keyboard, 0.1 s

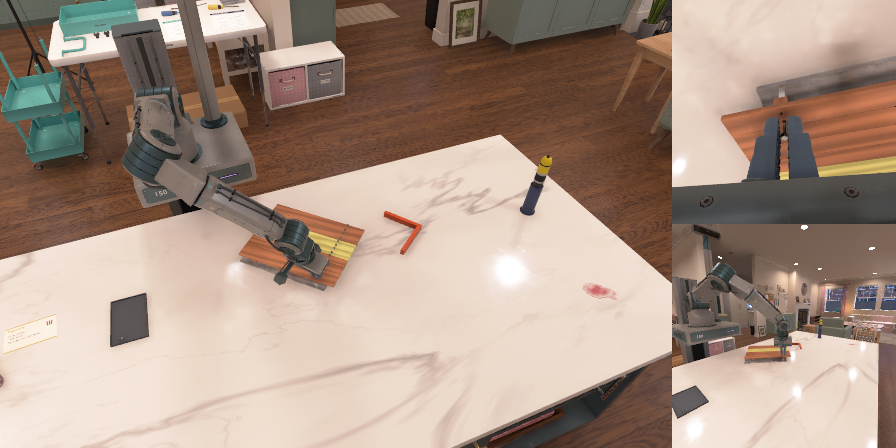R -68 985 800, 20 94 27, -83 2 55, 6. Base. Camera 1047, -1 70 71, 100 1 0

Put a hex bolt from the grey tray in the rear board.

> f2 x6
